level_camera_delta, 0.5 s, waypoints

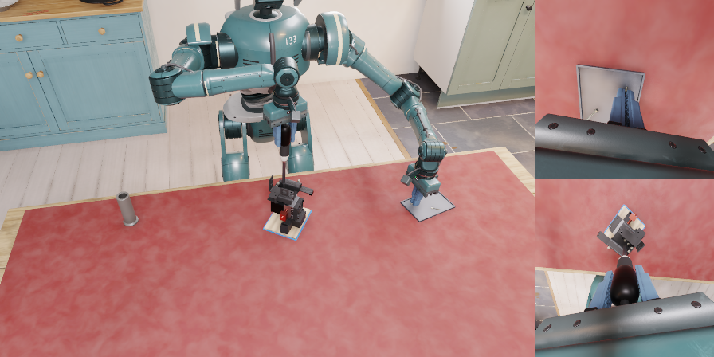R 37 736 962, 0 100 0, -88 0 -47, 34. L 470 1013 988, -2 100 0, -33 0 94, 3. Base. Camera 1029, -1 68 74, 100 1 0

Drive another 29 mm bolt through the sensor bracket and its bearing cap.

R500504500500500500466 L500500500501502500504 B500501500
